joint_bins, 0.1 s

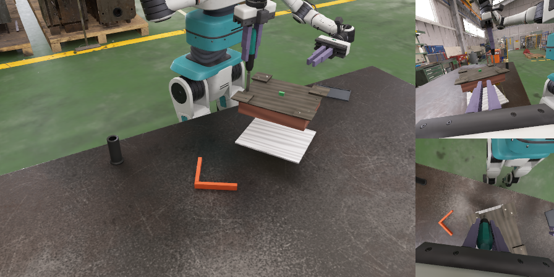R joints 101 54 -83 115 -72 103 -105, 373 -226 317, -8 2 -100, 19 98 0, 27. L joints 26 42 -35 90 -51 65 -85, 448 70 220, -1 -99 -14, -100 1 0, 13. Torso joints 404. Base. Camera 1045 -1125 802, -56 58 -59, 72 69 0

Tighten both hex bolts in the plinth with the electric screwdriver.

128 130 128 128 129 126 150 0 128 128 128 128 128 128 128 25 128 128 128 128
